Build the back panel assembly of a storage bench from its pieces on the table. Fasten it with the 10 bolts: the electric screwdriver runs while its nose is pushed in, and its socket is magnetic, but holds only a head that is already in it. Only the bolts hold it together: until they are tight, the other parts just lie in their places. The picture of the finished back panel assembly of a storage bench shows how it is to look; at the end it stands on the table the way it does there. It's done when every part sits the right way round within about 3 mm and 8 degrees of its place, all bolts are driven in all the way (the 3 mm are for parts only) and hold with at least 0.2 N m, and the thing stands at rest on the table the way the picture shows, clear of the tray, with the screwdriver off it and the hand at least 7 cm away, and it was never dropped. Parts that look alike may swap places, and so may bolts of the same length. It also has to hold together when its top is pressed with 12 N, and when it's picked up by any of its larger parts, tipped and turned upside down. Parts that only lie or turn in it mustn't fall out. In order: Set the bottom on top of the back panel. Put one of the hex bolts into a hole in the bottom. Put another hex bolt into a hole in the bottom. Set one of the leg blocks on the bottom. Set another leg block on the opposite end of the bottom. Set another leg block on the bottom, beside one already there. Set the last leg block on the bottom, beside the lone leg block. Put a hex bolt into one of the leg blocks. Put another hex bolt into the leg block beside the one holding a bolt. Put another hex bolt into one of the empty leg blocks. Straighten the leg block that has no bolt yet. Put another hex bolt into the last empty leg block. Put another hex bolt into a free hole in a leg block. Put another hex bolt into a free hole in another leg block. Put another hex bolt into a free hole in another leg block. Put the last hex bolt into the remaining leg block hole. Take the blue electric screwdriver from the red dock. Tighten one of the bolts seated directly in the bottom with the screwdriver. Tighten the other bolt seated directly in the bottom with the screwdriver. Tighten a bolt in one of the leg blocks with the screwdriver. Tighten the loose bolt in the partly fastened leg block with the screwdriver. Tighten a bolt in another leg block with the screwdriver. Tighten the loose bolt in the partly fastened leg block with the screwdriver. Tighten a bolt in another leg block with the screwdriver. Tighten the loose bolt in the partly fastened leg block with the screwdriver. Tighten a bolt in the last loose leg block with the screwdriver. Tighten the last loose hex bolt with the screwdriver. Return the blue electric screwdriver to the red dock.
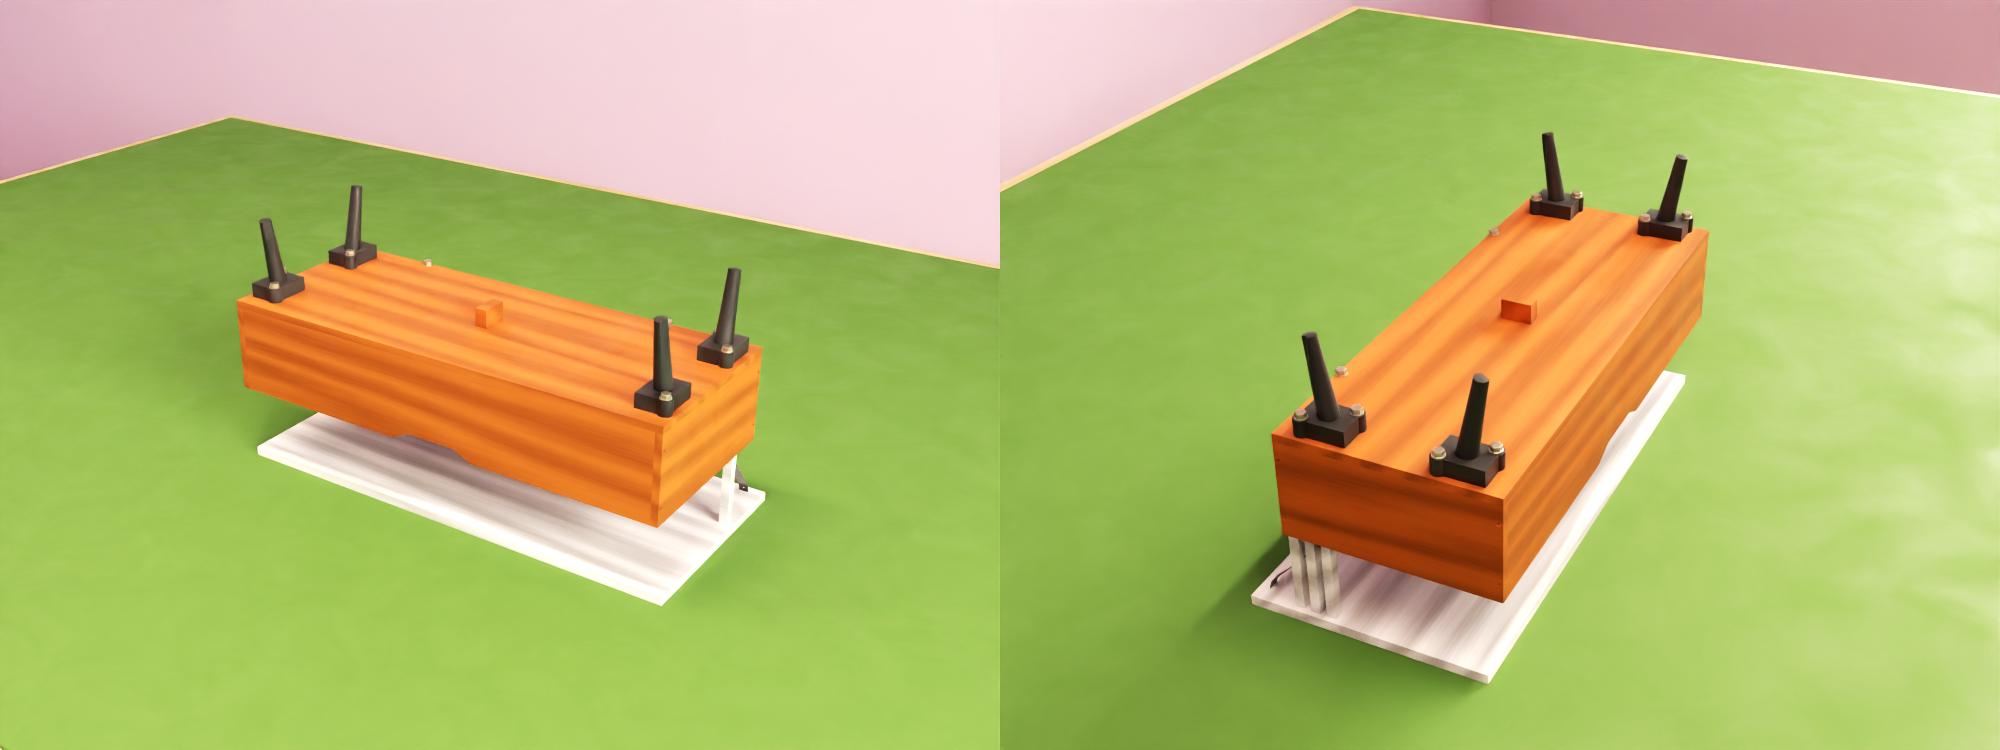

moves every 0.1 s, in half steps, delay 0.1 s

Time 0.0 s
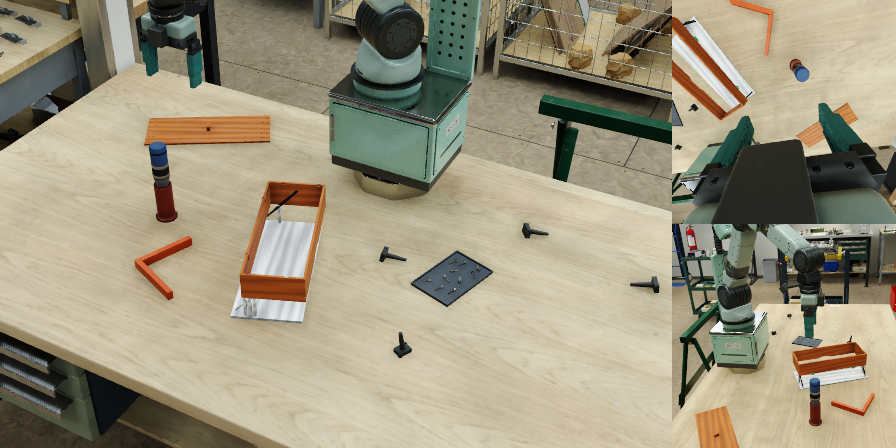C537 R420721663499600500411499546094e489632693

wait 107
R500500500500500500460
R500508515500500500460
R499520537500498500460
R500534563500494500460
R499544575500490500470
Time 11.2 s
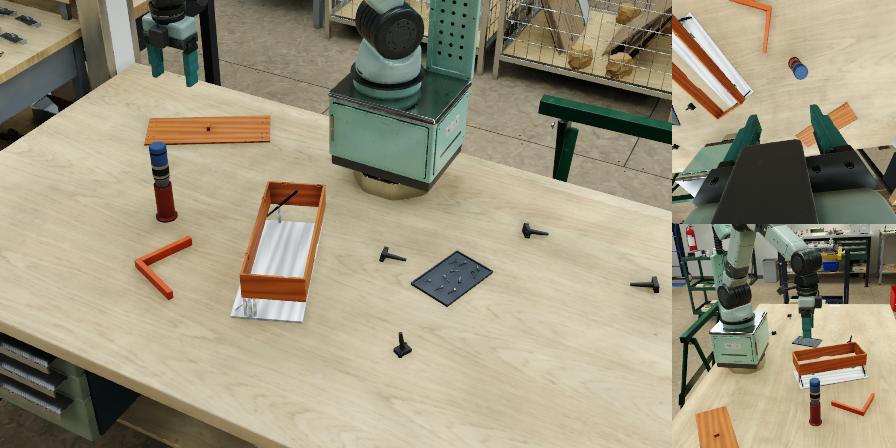C537 R420723666499600500411499545064e489632694

R498550585500488500500
R499552587500486500500
R500554590500486500500
R500558590500486500500
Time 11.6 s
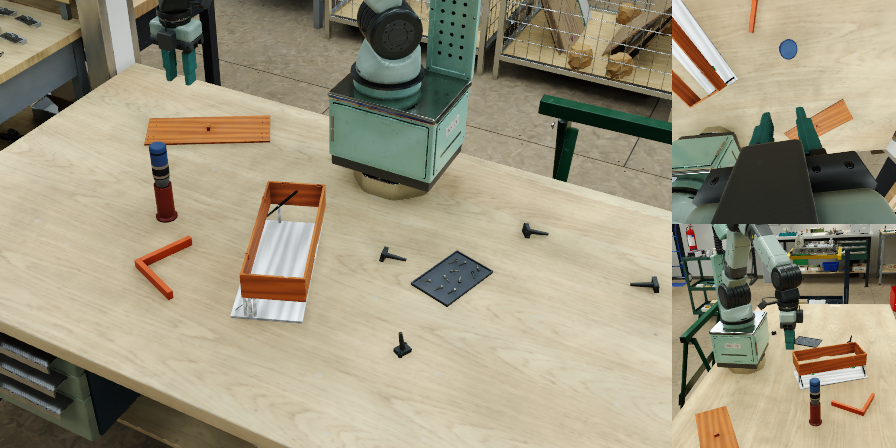C537 R419733684499600500407499538034e487632699

R500558585500486500500
R500560590502486501500
R500558585502486501500
R498560585500486500500
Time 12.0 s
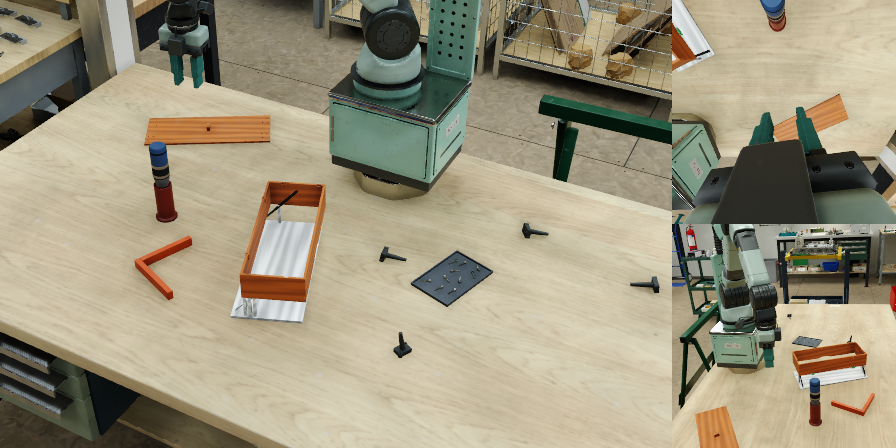C537 R419746703499600500404499527034e481634706

R496560584500486500500
R496562584500486500500
R496564584500486500500
R496562584500486500500
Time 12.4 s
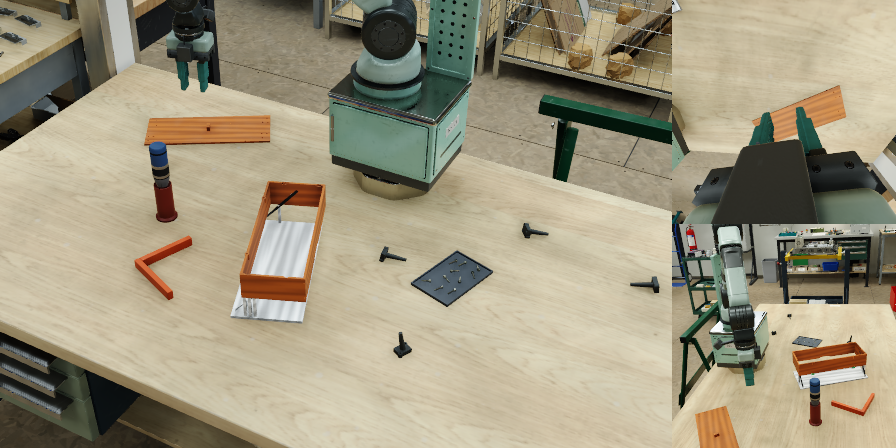C537 R419759721500600500401500517034e473640715

R498562583502486501500
R498566583501486502500
R501568582499486502500
R502564578500486500500
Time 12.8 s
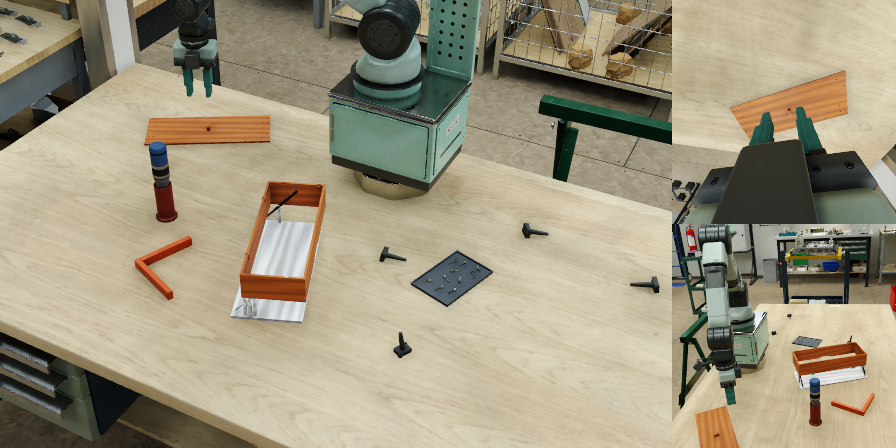C537 R418774739500600500400500506034e465649728

R502562570500488500500
R500558554502488501500
R500548542502492501500
R500536529500494500500
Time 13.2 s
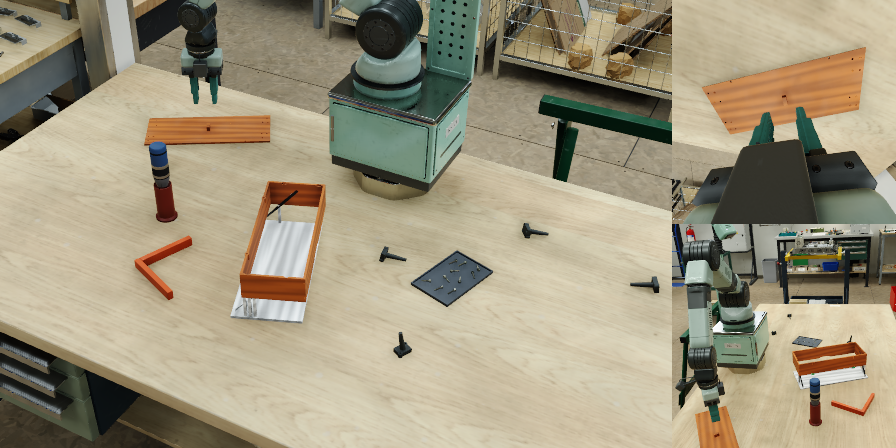C537 R419787754500600500400500497034e460659740

R500520515
hold
hold
hold
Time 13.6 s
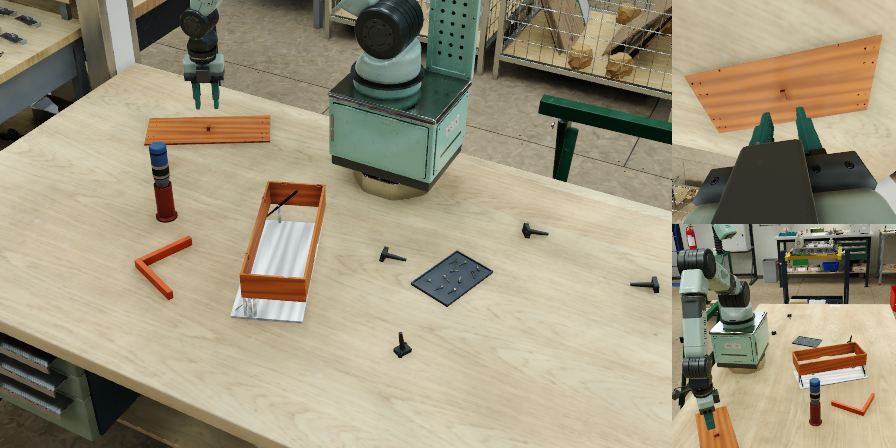C537 R419792758500600500400500494034e458663744

R500500500
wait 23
R501508498500500500490
R500524494
R501538490
R501542490
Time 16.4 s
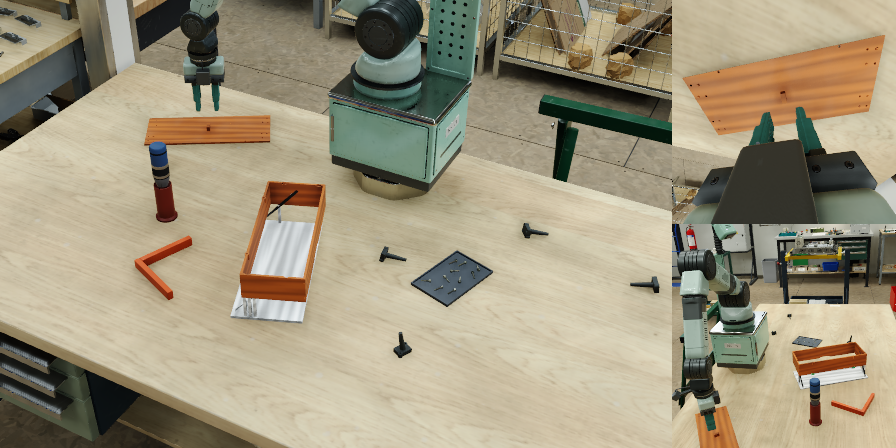C537 R419794757500600500400500494027e457665744

R502540492
R501532496
R501522498
R501514498
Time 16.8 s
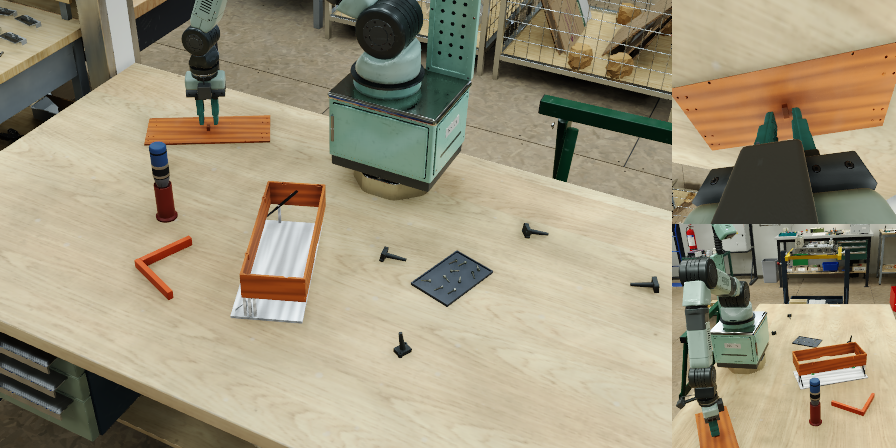C537 R419803755500600500400500494024e454671744

R501510498
R500508500
hold
hold
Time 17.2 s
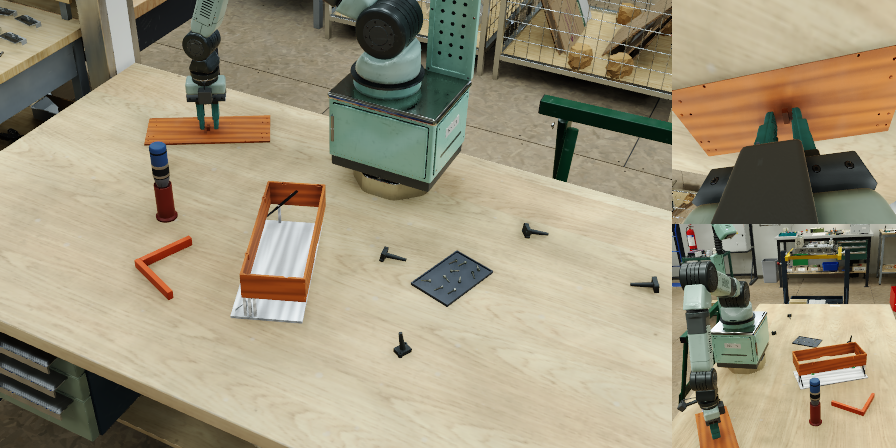C537 R419805755500600500400500494024e453673744

R500500500500500500476
hold
hold
hold
hold
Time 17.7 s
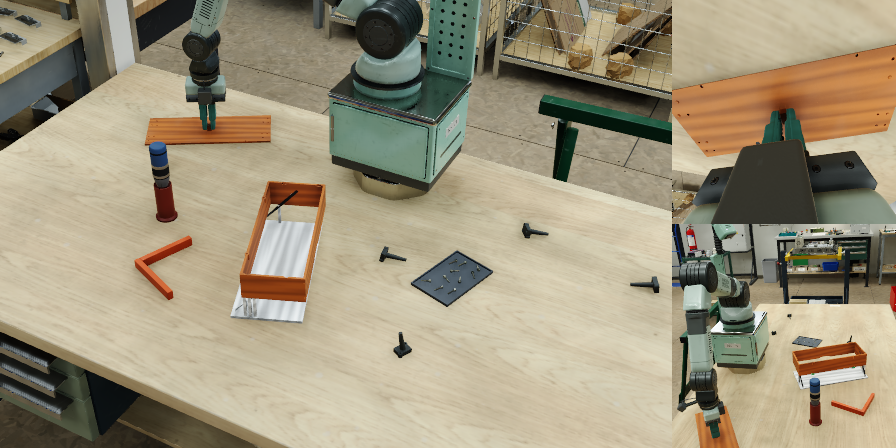C537 R419805755500600500400500494007e453673744

hold
hold
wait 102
R500498500
R500482500
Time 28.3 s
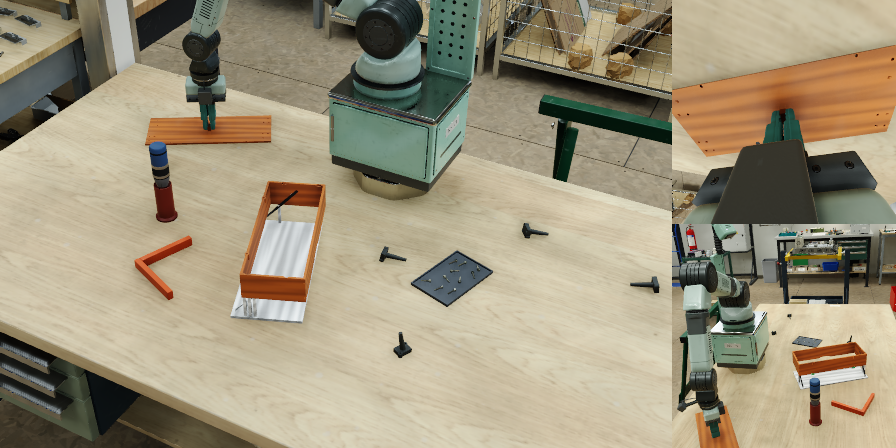C537 R419805755500600500400500494007e453673744

R501458498
R498432485500506500500
R497416470500512500500
R493416452500518500500
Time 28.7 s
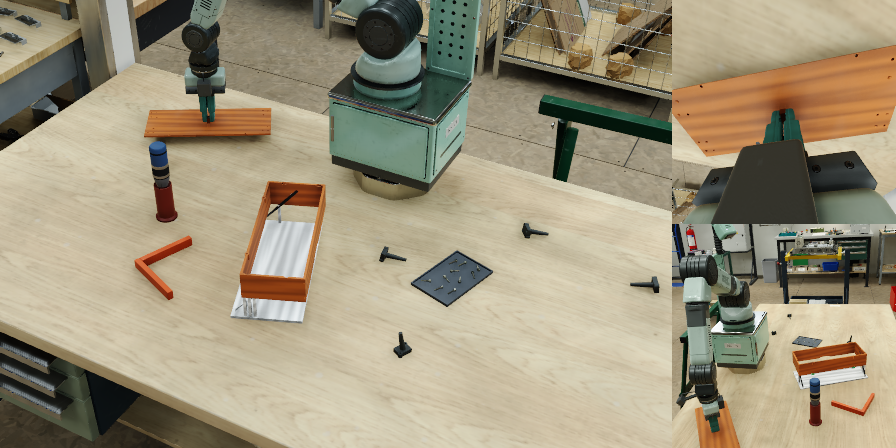C537 R419797754499600500400499496007e456666742

R494422438500524500500
R493434425500528500500
R496442415500530500500
R500448408500530500500
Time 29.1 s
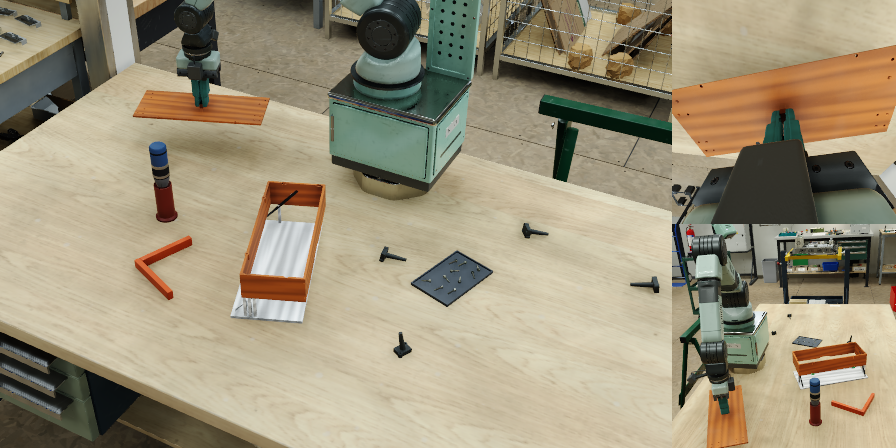C537 R418781741499600500401499513007e461653730

R502454409500530500500
R505458406500530500500
R508462404500530500500
R510466405498530499500
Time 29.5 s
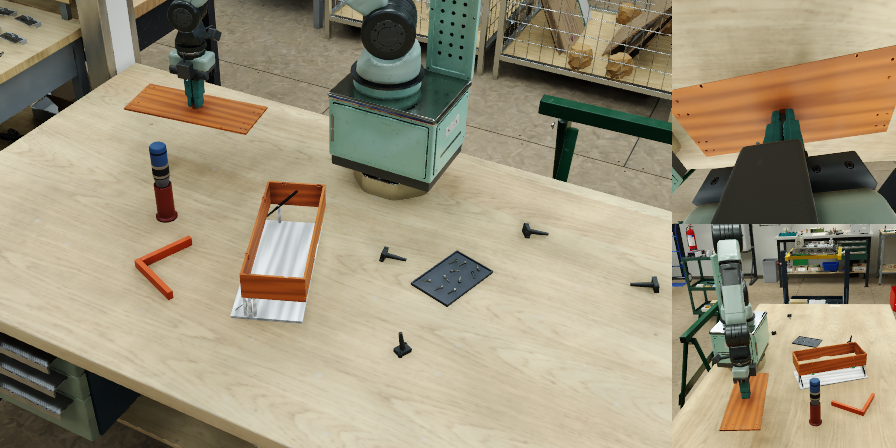C537 R418770721499600500406499535007e466645714

R513470408498530499500
R520472406500530500500
R524474405500530500500
R531474403500530500500
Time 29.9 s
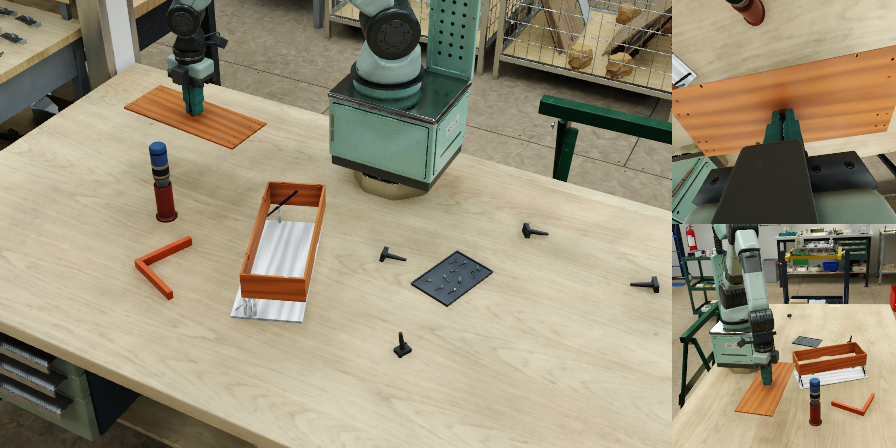C537 R421764701499600500417499556007e472641700

R536478408501530498500
R541480406500530500500
R543484406500530500500
R548484408498530499500
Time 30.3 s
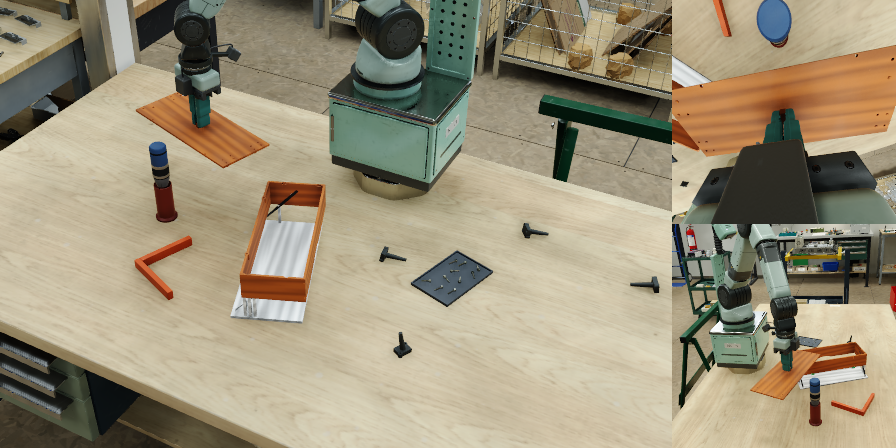C537 R428759680499600501432499573007e481637688

R555486414498530499500
R559488413500530500500
R563490414500530500500e551494455
R564492419501530498500
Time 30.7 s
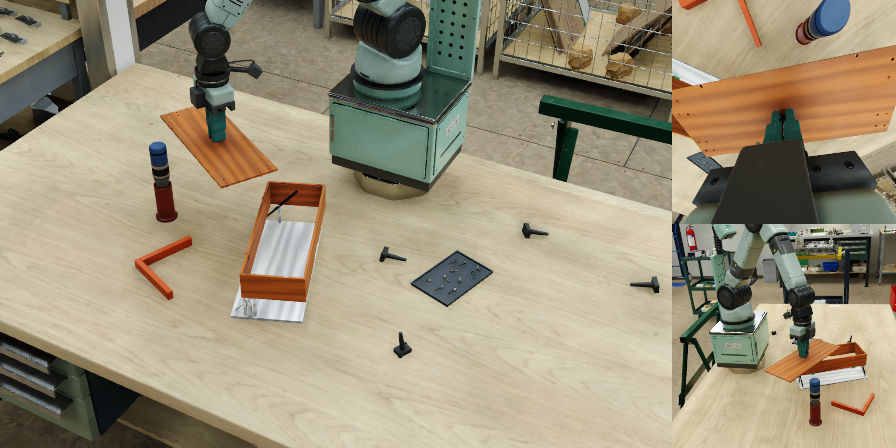C537 R440756661499600500450499587007e491635679

R568494420500530500500
R571498423500530500500
R576500427498530499500
R578500434498530499500
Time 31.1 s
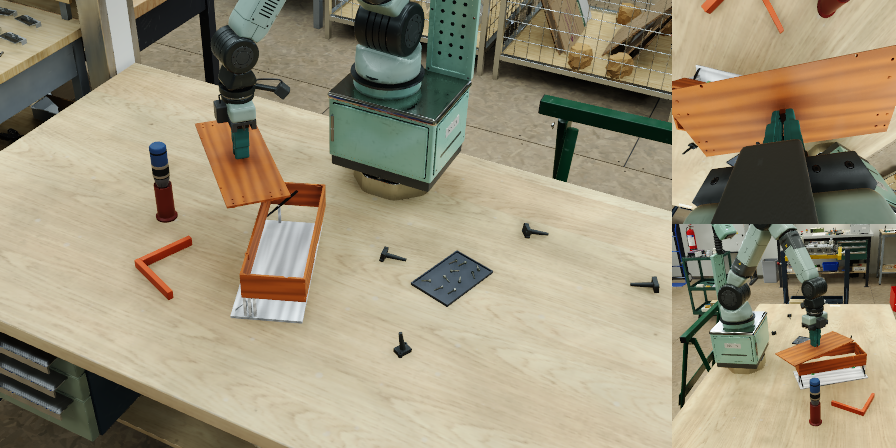C537 R454755644499600501471499596007e501635671

R581502439500530500500
R584506444500530500500
R586512449500530500500
R585520452500526500500
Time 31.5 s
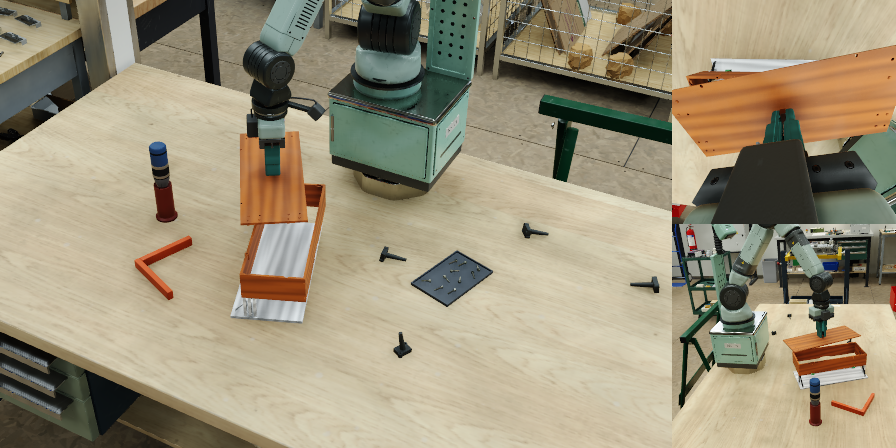C537 R472755630499600501493499600007e512635665

R583528458501520498500
R560540472499512498500
R538552484498506499500
R516550494
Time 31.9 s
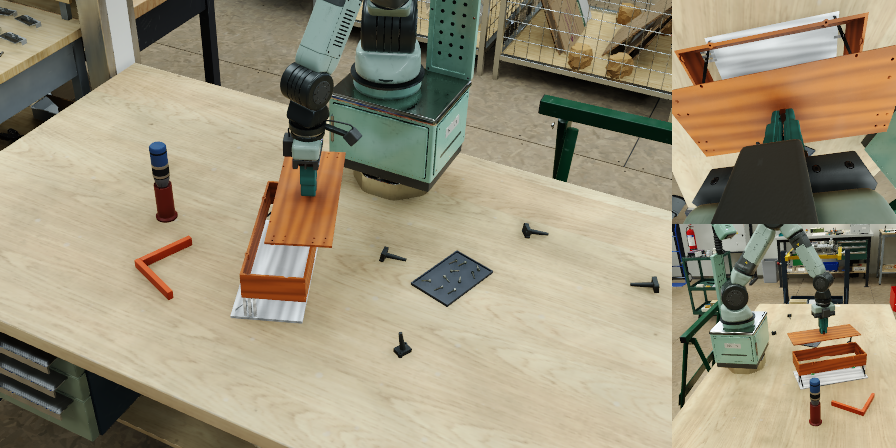C537 R488762621500600501509499600007e519638658

R504542499500502500500
R500524500
hold
hold
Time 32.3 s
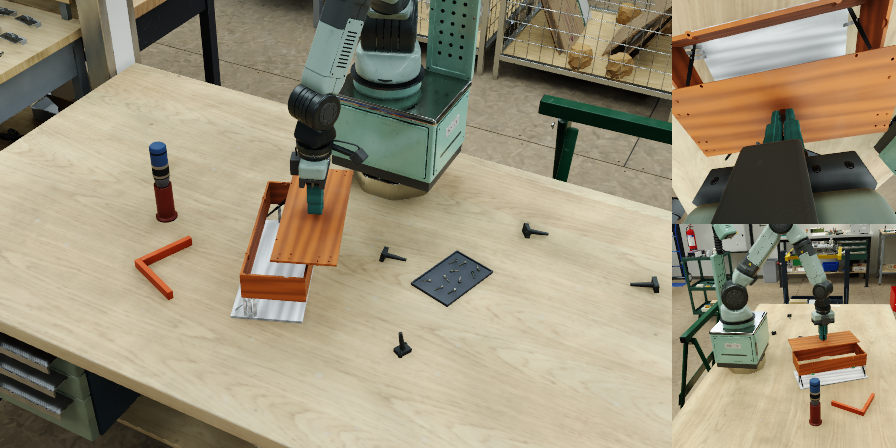C537 R490771620500600500510500599007e518642653

hold
hold
hold
hold
hold
hold
hold
hold
hold
hold
hold
hold
hold
hold
R500500500
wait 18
R487500500
R465500498502500501500
R446504499
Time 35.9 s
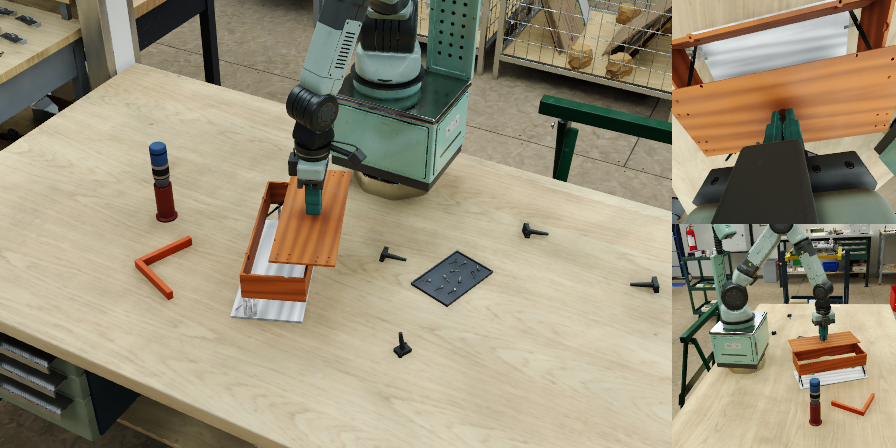C537 R488771620500600501510499599007e517642652

R437510500
R447518503502500501500
R468522503
R485520502
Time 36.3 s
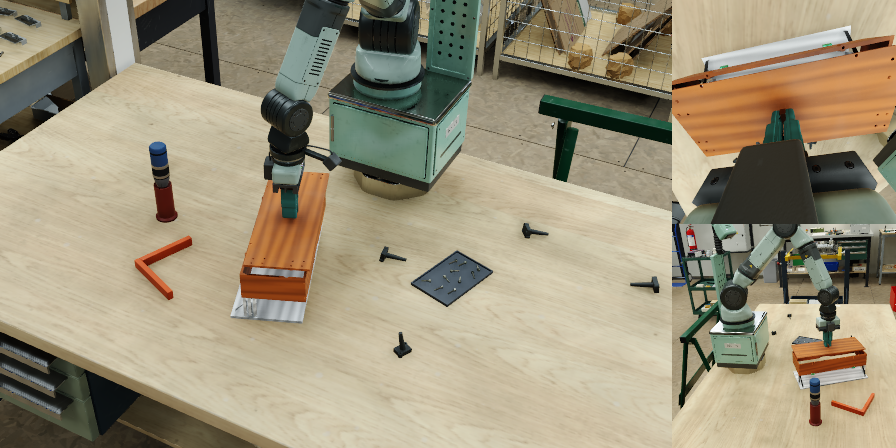C537 R477774621500600502510498599007e510646650

R496512501
R498508499
R500504500
R500504500
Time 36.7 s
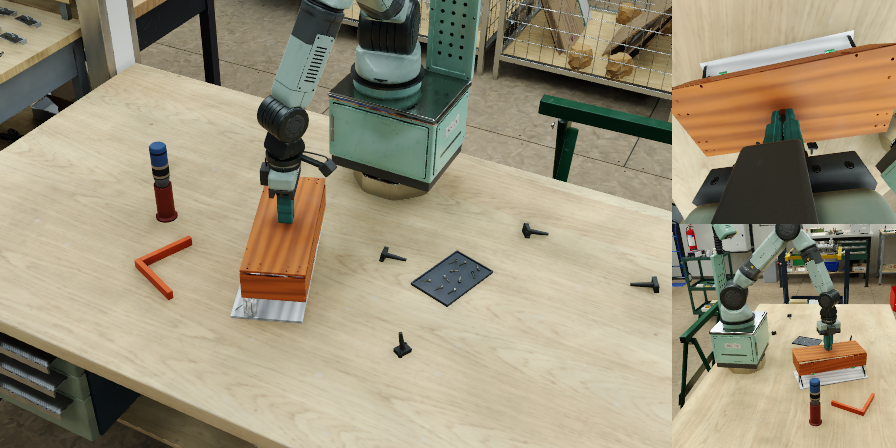C537 R476776621500600502510498599007e508648648

hold
R500502500
R500502500
hold
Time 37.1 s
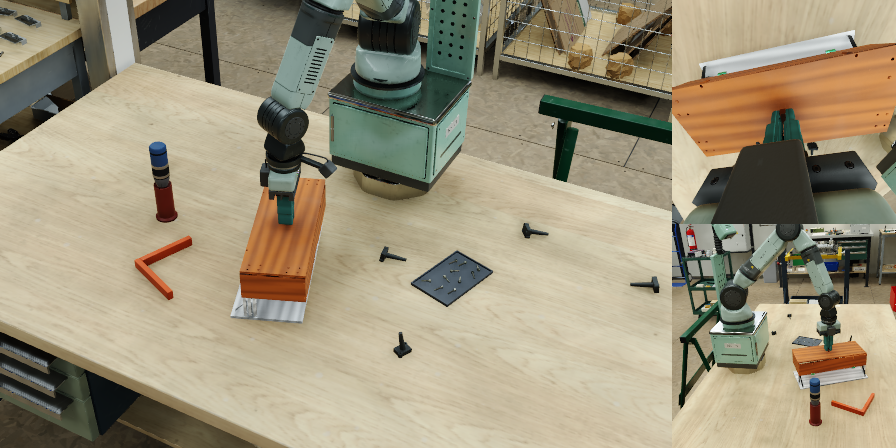C537 R476777621500600502510498599007e508649648

hold
R500500500
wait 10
R501500498
R501500496
R501500496
hold
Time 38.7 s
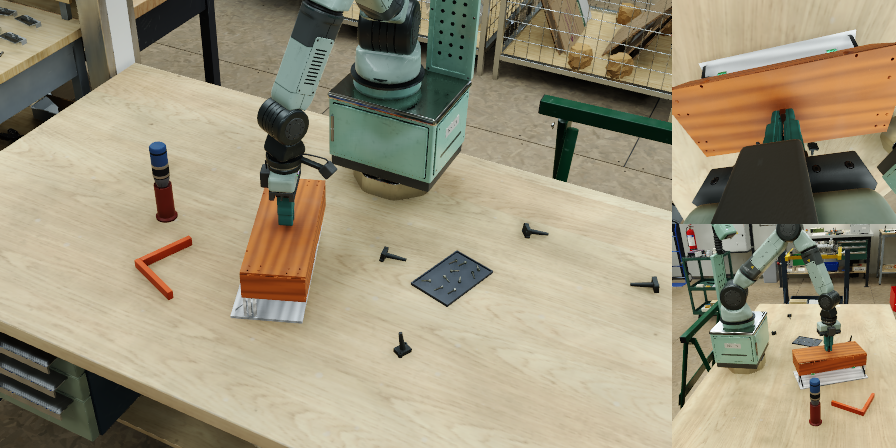C537 R476777620500600502510498599007e508649647

R501500498
R501502498
R501502498498500499500
R500502500
R500502500
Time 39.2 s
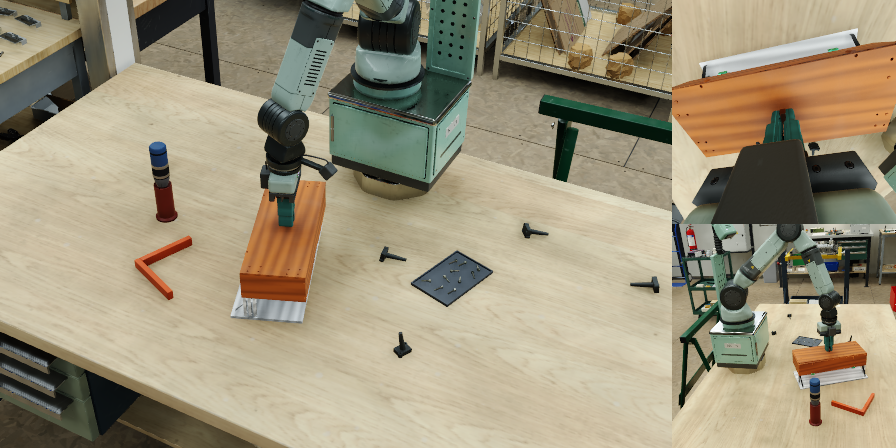C537 R476778620500600502510498599007e507649647

R500502500
R500502500
R500502500500500500500
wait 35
R501502498500504500500
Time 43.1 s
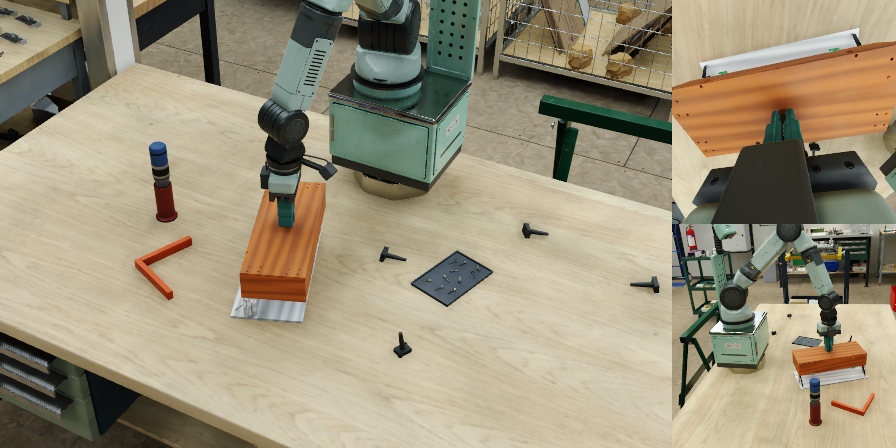C537 R476778620499600501510499599007e507649647

R502502492500508500500
R502502486498514499500
R504502480498518499500
R504502480500522500500
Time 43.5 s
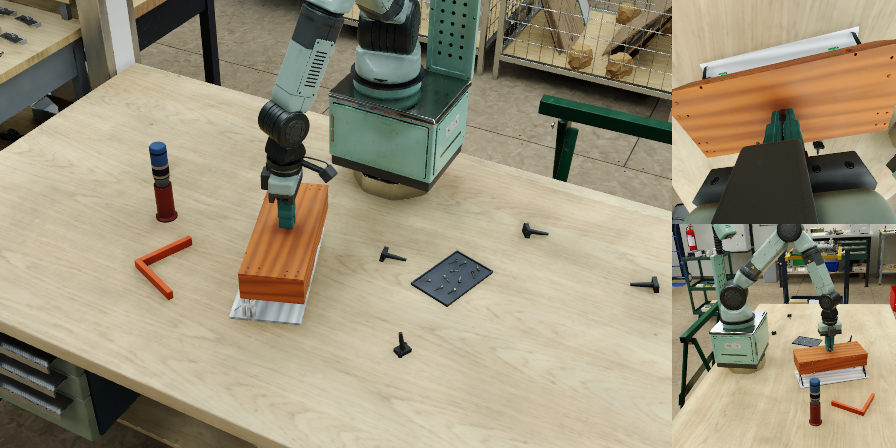C537 R476778618500600501516499599007e508650647

R504502478500522500500
R504502478500524500500
R505502476500526500500
R505502476500528500500
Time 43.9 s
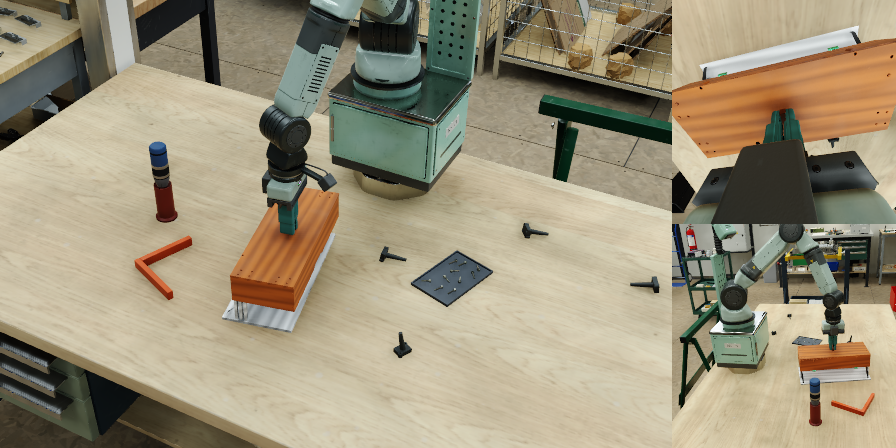C537 R478778614500600501530499595007e511651644

R505502476500528500500
R505502476500528500500
R503500476499528502500
R505500476499526502500
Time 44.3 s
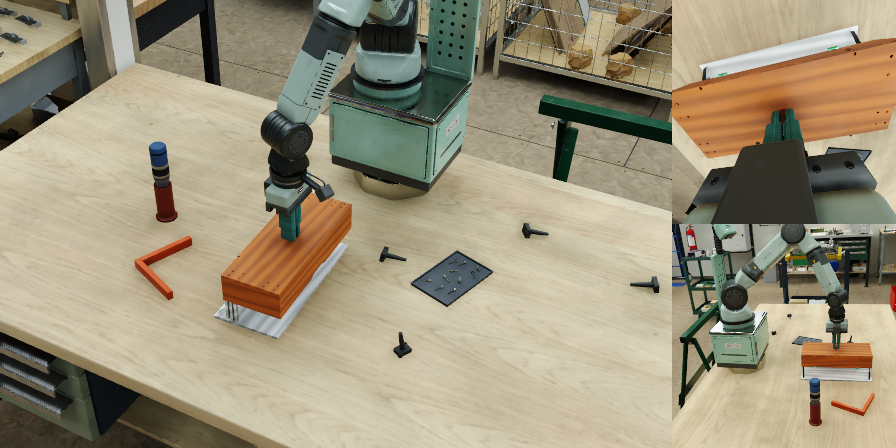C537 R479778609500600501547499588007e514654641

R505502476500524500500
R504500478500522500500
R504500480499520502500
R503500484499518502500
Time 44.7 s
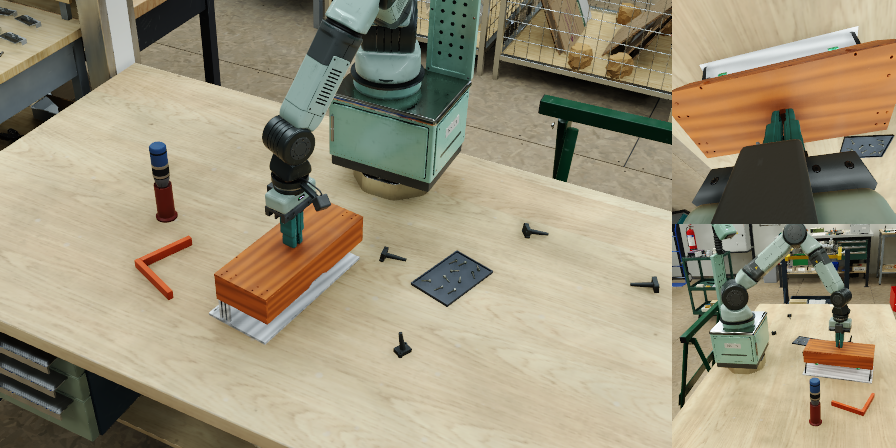C537 R480778604500600501561499579007e517656639

R503500484498516499500
R501500490
R499500498500500500500
hold
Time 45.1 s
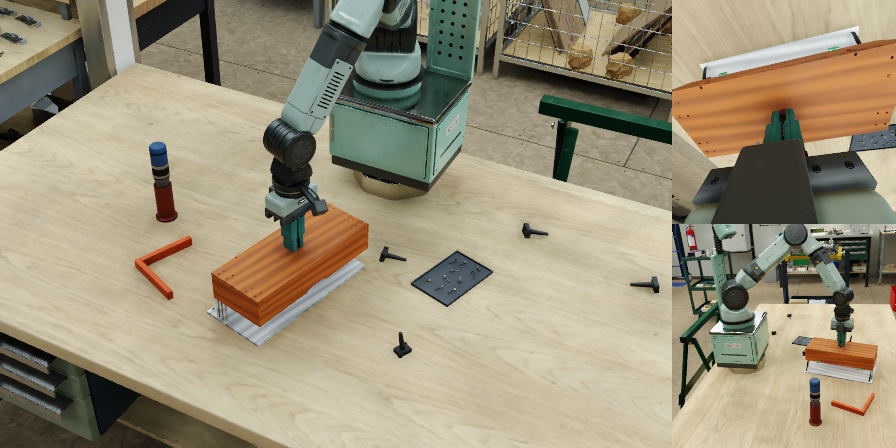C537 R480778602500600501567499575007e519657637

R498502499500498500500
hold
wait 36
R500502500500500500519
hold
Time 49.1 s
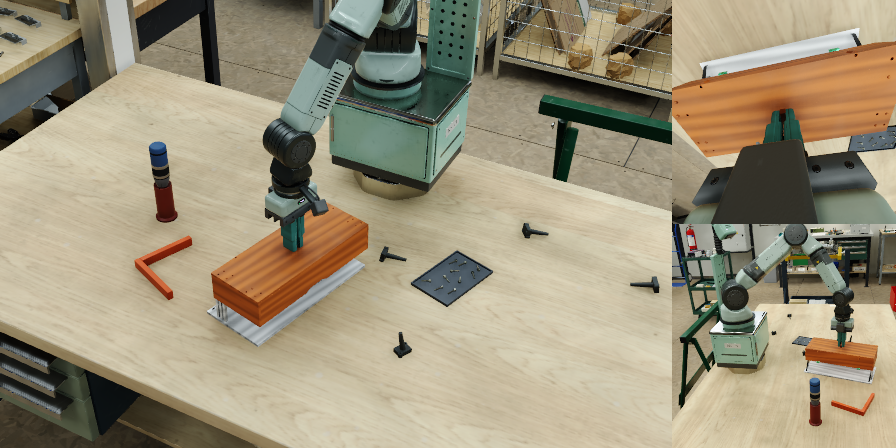C537 R480778602501600501566499576007e519657637

hold
hold
R500500500
hold
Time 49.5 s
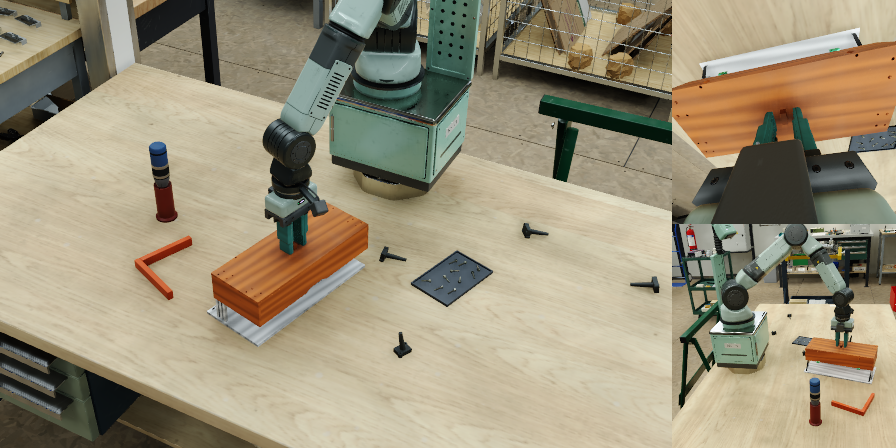C537 R480778602501600501566499576026e519658637

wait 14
R500498500
R502478501
R508456502500498500540
R534448504498490499540
R567456505497480497540
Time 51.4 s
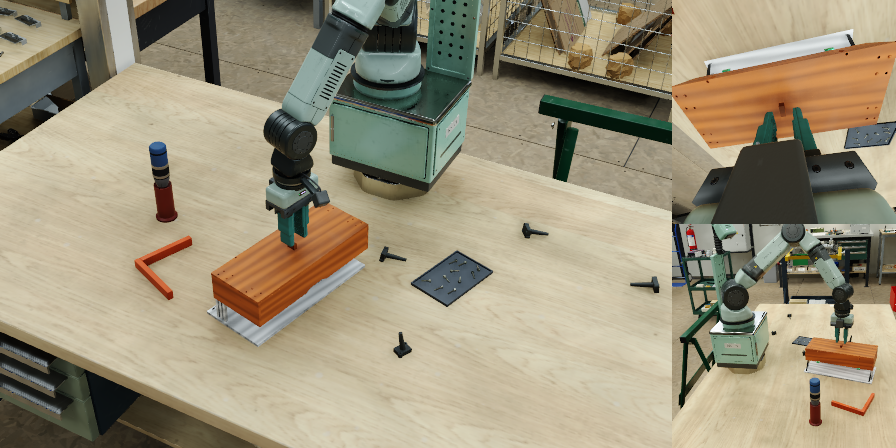C537 R481772602500600501565499576033e520655640

R590472506495472494540
R602494509496468493540
R604508514498466493500
R601514518498466493500
